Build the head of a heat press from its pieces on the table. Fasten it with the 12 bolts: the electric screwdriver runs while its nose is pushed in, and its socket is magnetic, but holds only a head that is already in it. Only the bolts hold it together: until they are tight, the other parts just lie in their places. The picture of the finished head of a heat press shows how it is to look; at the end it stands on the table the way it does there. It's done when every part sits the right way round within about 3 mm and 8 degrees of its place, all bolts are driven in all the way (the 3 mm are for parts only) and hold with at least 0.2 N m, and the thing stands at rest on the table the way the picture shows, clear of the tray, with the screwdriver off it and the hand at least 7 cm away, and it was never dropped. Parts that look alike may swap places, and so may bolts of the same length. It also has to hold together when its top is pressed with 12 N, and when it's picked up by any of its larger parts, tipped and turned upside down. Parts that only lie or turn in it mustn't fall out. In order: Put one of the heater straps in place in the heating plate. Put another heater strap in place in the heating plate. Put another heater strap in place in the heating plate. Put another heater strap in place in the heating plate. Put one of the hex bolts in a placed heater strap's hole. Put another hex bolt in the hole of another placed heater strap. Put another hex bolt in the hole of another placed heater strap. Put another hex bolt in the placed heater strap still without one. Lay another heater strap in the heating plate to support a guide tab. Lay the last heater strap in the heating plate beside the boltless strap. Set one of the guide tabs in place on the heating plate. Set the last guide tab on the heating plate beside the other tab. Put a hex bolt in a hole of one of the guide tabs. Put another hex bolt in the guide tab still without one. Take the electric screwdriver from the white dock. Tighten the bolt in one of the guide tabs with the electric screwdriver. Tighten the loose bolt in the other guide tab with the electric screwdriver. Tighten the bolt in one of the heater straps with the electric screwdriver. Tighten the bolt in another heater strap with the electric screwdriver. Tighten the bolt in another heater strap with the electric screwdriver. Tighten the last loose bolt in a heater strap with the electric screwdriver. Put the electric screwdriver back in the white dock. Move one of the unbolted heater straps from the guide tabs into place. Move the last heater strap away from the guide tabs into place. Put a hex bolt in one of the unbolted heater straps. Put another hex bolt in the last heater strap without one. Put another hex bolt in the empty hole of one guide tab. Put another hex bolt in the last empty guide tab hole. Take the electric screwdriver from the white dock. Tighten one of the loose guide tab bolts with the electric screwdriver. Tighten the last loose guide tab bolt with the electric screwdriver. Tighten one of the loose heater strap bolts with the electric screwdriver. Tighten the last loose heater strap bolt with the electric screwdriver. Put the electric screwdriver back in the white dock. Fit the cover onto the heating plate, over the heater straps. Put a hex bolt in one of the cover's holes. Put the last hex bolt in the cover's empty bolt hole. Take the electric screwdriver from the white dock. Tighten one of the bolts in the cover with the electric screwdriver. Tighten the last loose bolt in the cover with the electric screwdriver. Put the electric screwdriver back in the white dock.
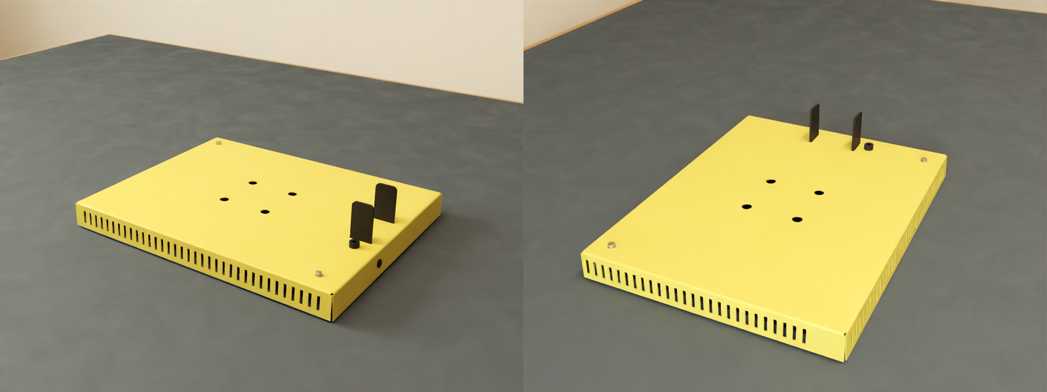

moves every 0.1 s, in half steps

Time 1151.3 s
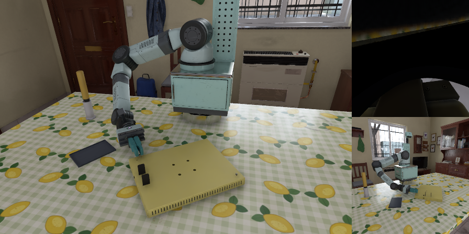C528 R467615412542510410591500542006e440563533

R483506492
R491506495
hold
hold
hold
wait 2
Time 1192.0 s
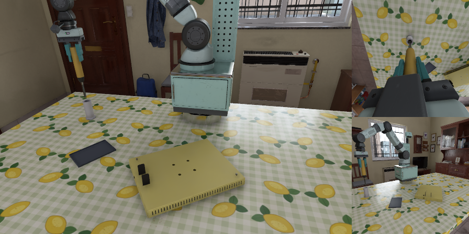C528 R391556505500600500600500503031e465463515

R507474438500484500500
R512488414500480500500e502496475
R516498397500476500500
R520502393500472500500
R529502382498470501500
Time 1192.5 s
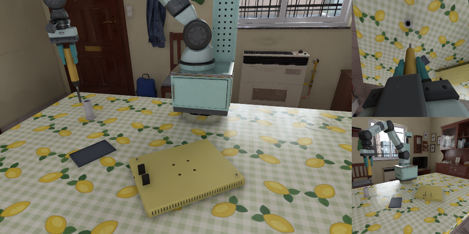C528 R395555482500600500597500523031e466462507

R534502389500472500500
R539502386500472500500
R543502389499472498500e501502462
R544504393497472499500
R550504395500470500500
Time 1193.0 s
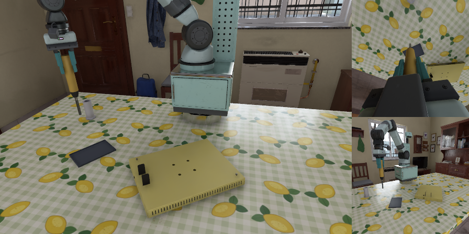C528 R406556453500600499588500547031e467462497

R557504396500470500500
R563502404500472500500
R568502407498472501500e511500465
R571502409500472500500
R573500417500472500500
